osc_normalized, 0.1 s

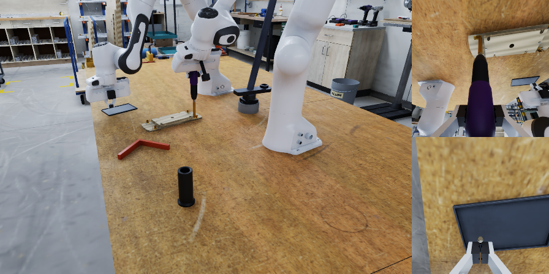R 620 -228 37, 0 0 -100, -98 -20 0, 2. L 284 16 207, 4 -48 -88, 100 9 0, 34. Camera 692 1173 509, -33 -84 -44, -93 37 0

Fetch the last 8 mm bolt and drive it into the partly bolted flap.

[-0.034, 0.034, 0.035, 0.027, 0.026, -0.095, 1.00, 0.000, 0.000, 0.000, 0.000, 0.000, 0.000, 1.00]
